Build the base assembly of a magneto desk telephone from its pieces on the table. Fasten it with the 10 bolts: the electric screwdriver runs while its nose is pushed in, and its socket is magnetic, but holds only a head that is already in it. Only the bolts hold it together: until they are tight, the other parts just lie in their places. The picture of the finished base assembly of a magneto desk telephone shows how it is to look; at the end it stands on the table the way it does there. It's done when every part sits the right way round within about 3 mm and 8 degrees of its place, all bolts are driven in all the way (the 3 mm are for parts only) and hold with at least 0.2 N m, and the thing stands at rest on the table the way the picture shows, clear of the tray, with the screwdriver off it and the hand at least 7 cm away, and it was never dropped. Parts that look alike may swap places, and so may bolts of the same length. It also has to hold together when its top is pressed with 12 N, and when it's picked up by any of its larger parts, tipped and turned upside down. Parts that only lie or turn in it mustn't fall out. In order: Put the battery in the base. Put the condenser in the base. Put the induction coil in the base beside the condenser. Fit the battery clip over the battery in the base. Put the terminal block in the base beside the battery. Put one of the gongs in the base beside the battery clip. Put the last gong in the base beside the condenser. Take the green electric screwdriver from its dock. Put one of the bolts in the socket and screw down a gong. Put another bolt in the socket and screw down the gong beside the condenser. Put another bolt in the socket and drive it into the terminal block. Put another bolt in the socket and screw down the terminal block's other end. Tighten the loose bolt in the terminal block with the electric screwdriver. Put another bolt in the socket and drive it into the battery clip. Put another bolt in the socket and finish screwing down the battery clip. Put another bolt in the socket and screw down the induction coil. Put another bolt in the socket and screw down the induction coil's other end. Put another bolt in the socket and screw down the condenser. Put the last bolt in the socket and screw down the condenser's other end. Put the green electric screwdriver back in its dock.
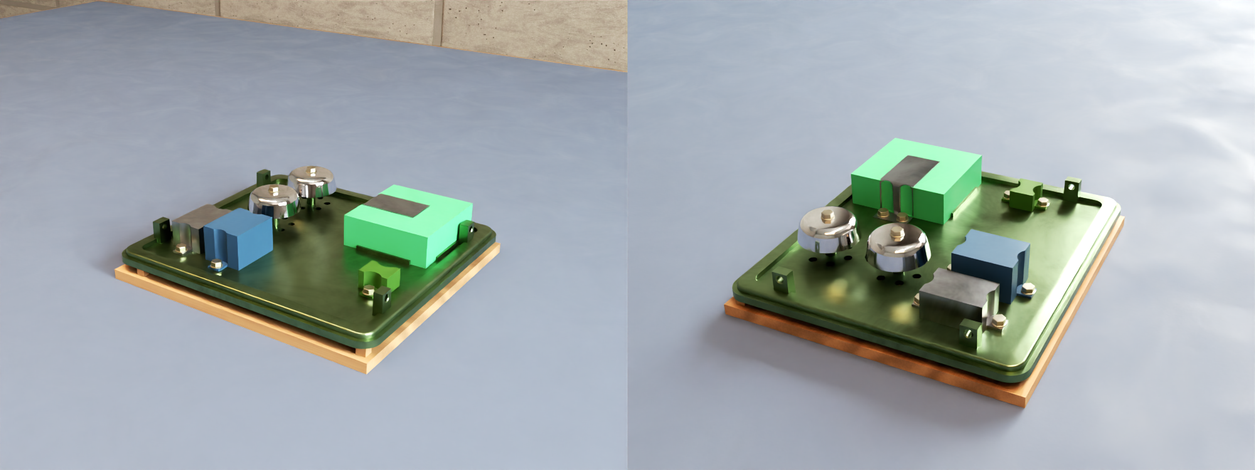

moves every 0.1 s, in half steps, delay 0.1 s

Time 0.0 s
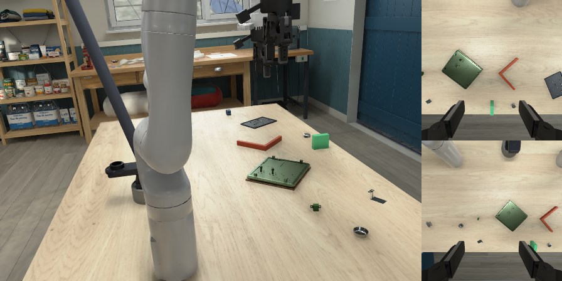C520 R537528468500600500484500599085e487448408 L538550545500600500484500599085e468450575

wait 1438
L500500500500500500460
L506504501500492500460
L512508502500482500460
L523516503500466500460e522504489
R500500500500500500486 L531522505500452500469e527506480
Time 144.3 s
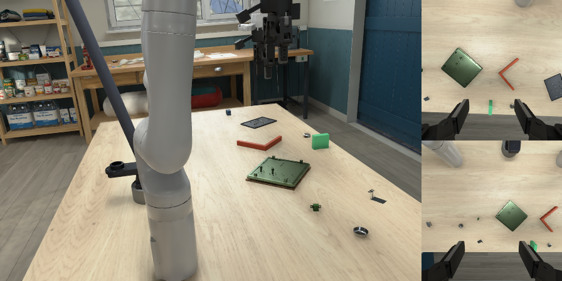C520 R537528468500600500484500599085e487448408 L540550545500600500478500598063e470450575

R503502504502504501500 L539530507500442500500e533508472
R506506510504508500500 L543532509500436500500e535508464
R511512517508514502500 L545534508500432500500e537510456
R514516528513520505500 L548534508501430498500e537512452
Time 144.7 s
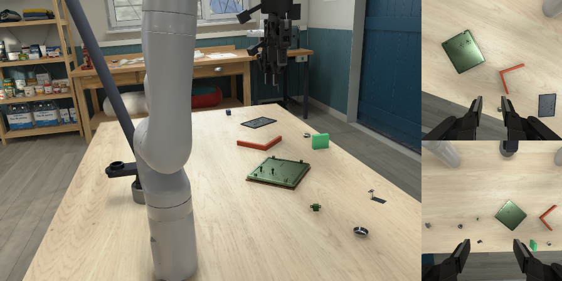C520 R537528469500600501487499599072e487448408 L547556547499600500441499581032e477452569

R521522536518526505500 L546534507501432498500e537514447
R525526543521530507500 L545534506501434498500e537516445
R526528548523532508500 L545532508501436498500
R528530549522534510500 L544534508501438498500e541522470
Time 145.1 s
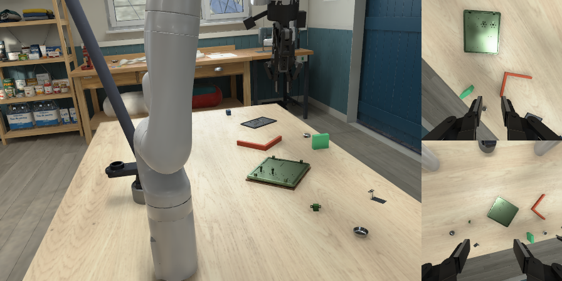C520 R541533477497599513505487599071e490449409 L557563548499600501409499542032e485455558

R527532551521534511500 L545536508501438498500
R529532552523534512500 L542538507498438499500
R528532554523532512500 L544536508498438499500
R528530554522532514500 L544536508501436498500
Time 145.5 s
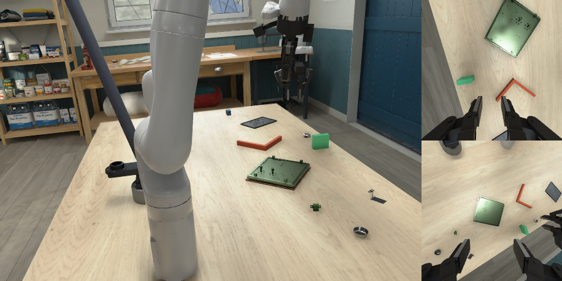C520 R547540488494596529531474592071e496450411 L567571549499600500400499497032e495460553

R526532553521532516500 L544538508501436498500
R527532551523532517500 L542538507500438500500e544534474
R528532549522530519500 L541538508500438500500
R528532549521530520500 L538540505500438500500
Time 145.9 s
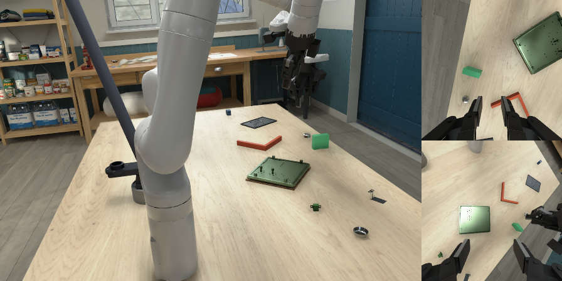C520 R553547500492588546557466575071e505453413 L577580551499600500415499447032e507469547

R524532552523530521500 L536540508501436498500
R526534553523530524500 L536544506501434498500e538544459
R530536555523530526500 L539548503501430498500e542560434
R531538560522532530500 L537554504500426500500e545574424
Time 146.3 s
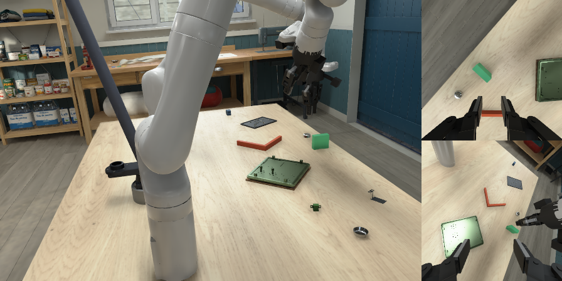C520 R558553510490580559575467558071e513457414 L584587552499600500445500417032e513475542

R531536564526532532500 L534554505499426497500e542578427
R532538563525530534500 L528552503501434498500
R529538564524528536500 L520548501500446500500
R531534557522526535500 L512534504500464500500
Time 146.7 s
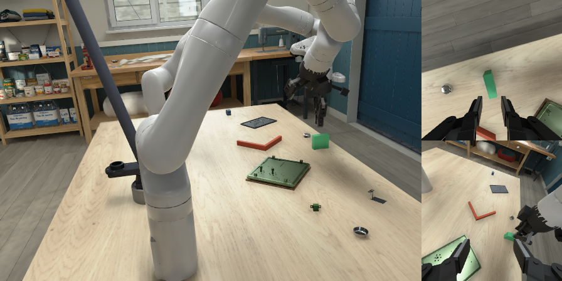C520 R564562523487567573591479535071e529465416 L591599553499600500495500400032e522491528

R526530548522522530500 L504522505501480498500
R521520536517516523500 L501510503501490498500
R512514525512510516500
R506504514507506508500
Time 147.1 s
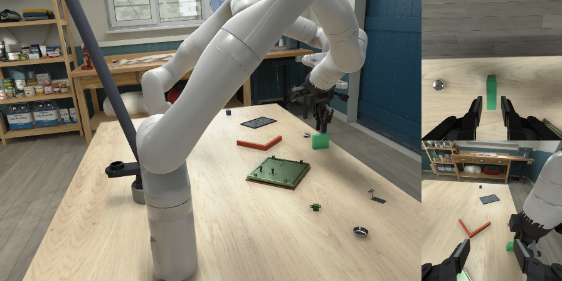C520 R570569534486552584598498518071e545479416 L593604554500600500514500401032e525495527

hold
hold
hold
hold
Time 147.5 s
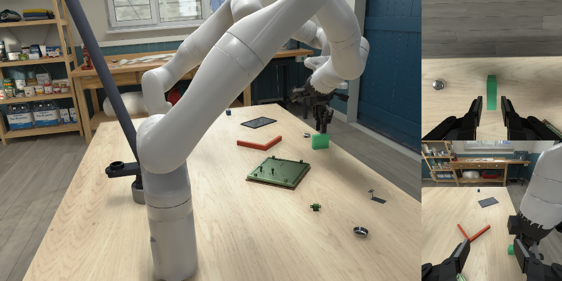C520 R571569535487550585599500516071e546480416 L593604554500600500514500401032e525495527

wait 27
L500502500
L502506501
L501510503
L501514503
L499518502497500501500
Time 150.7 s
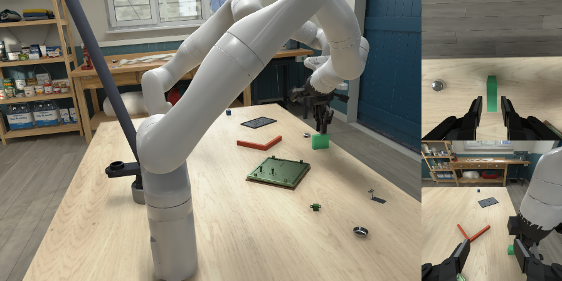C520 R571569535487550585599500516071e546480416 L593605554500600500514500401032e526495527

L498522499
L499518502
L501512498
L500506500
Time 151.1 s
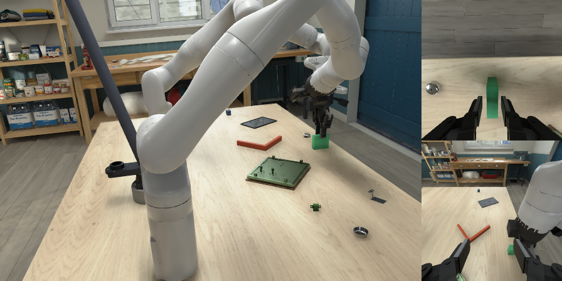C520 R571569535487550585599500516071e546480416 L593609554499600499514499401032e527497528

hold
hold
L501500498500500500478
hold
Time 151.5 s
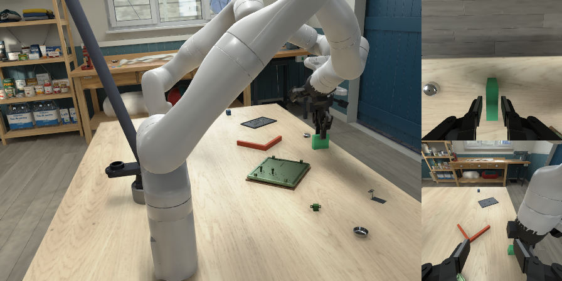C520 R571569535487550585599500516071e546480416 L593610554499600499514499401032e527497528

hold
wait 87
L500498500
L500496500
L499486502
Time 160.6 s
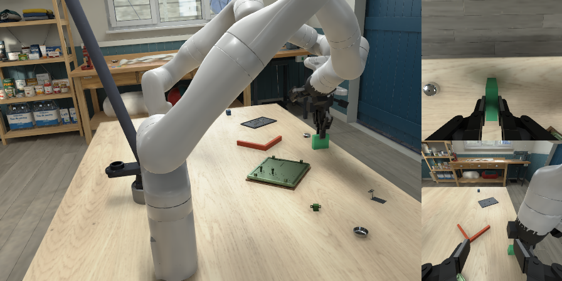C520 R571569535487550585599500516071e546480416 L593610554499600499514499401019e527497528

L497472505496500498500
L497454514491500495500
L490438527486500497500e487458541
L480432537480498499500
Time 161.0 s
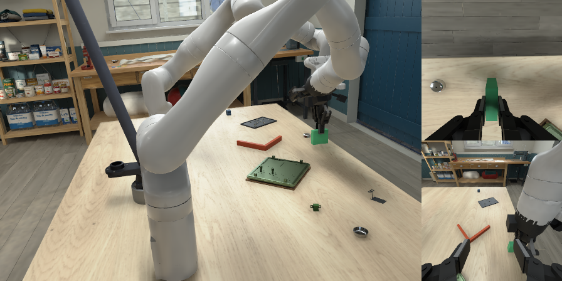C520 R571569535486550585599500516071e546480416 L592604556501600495514495401019e525493530

L471424546475498496500
R500502504 L458422544471498496500
R500506509 L449422527469500495500
R497512519 L442426503471500496500
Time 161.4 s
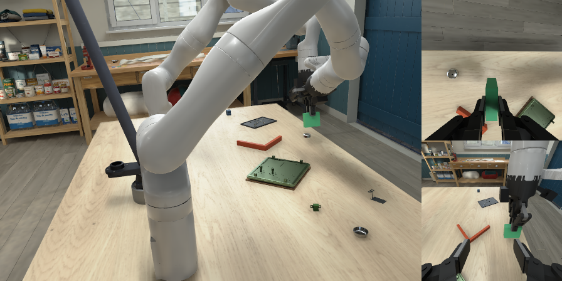C520 R571569535486550585599500516071e546480417 L583587565504596474514474405019e518478548

R496518529 L439432479471500496500
R494520536501498498500 L445440463472500497500e452456522
R494520536 L454452455476500498500
R497516528e507514524 L466468461482500499500
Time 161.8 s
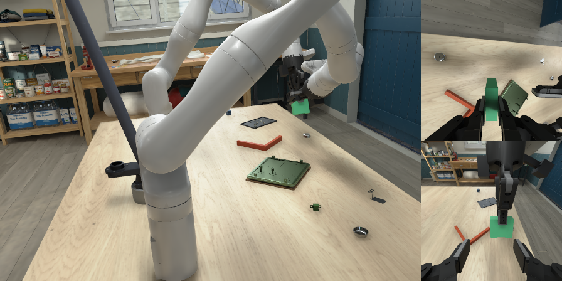C520 R570573542486550585599499516071e549484421 L571575558507589456513455412019e508468554

R497510519 L478480473487500500500
R500504509 L489490487
hold
hold
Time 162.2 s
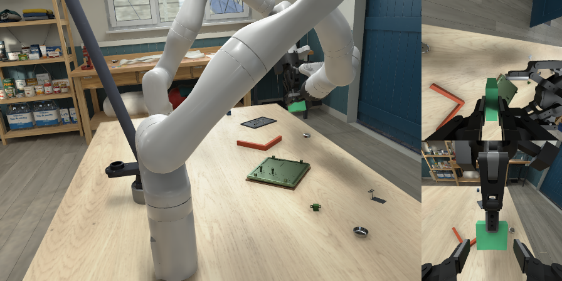C520 R570575545486550585599499516071e549485424 L568572555507587451513450414019e505466555

hold
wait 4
L500496500498500499500
hold
hold
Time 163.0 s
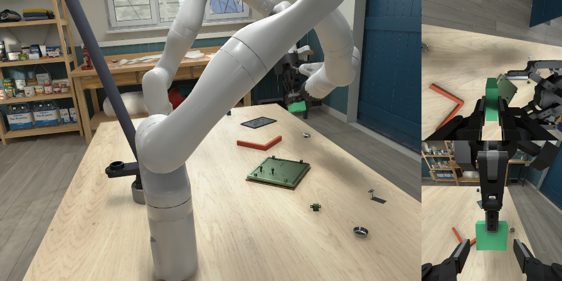C520 R570575545486550585599499516071e549485424 L568572554508587450513450414019e505466555

hold
L500498500
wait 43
R501500503
R499502506
R498506512502500501500
R496510516
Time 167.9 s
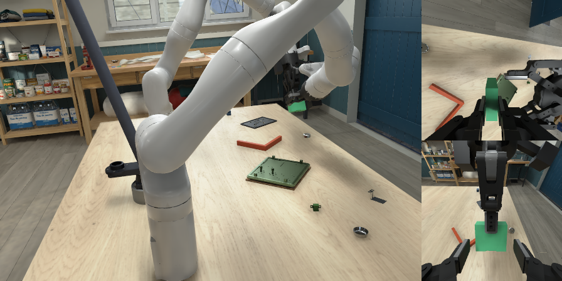C520 R569575545486550585599499516071e550486424 L568572554508587450513450414019e505466555

R497510519
R496506520500502500500
R497506514
R499506506
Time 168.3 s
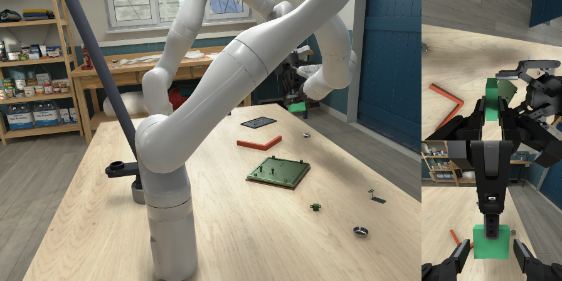C520 R569577549486550586599500516071e551488426 L568572554508587450513450414019e505466555

hold
R499500502
hold
R500500500500500500478
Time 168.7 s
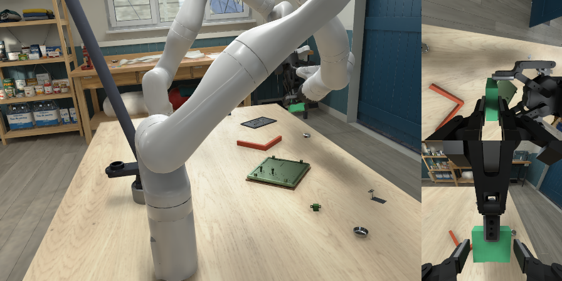C520 R569578550487550586599500515071e551488427 L568572554508587450513450414019e505466555

hold
hold
R500500500 L500498500
hold
hold
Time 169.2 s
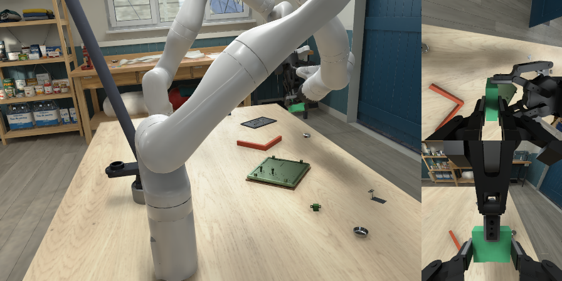C520 R569578550487550586599500515058e551489427 L568572554508586450513450415019e505466555

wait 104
L500498500500500500514
L500500500500500500510
hold
hold
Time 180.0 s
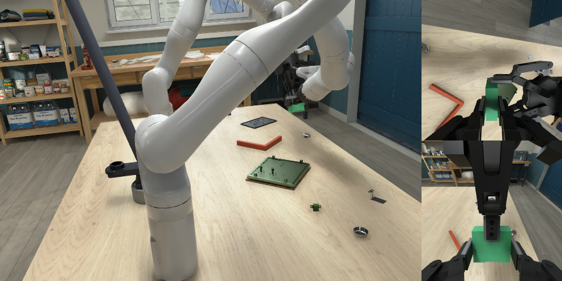C520 R569579550487550586599500515058e551489427 L568572554508586450513450415029e505466555

hold
L499498502
L499496502
L498488508502500501500
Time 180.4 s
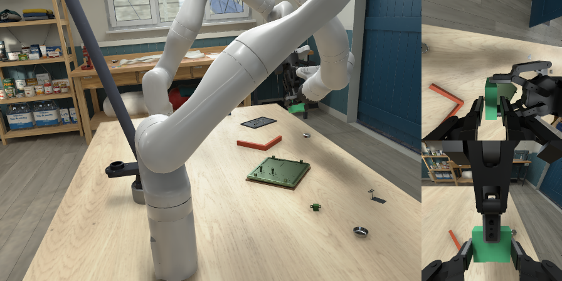C520 R569578550487550586599500515058e551489427 L568572555508586450513450415029e505466555

L497480514504500500500
R497498496497500501500 L489474524511500501500
R495502493495502502500 L479476530517500502500
R487504486488504505500 L469486536525500504500
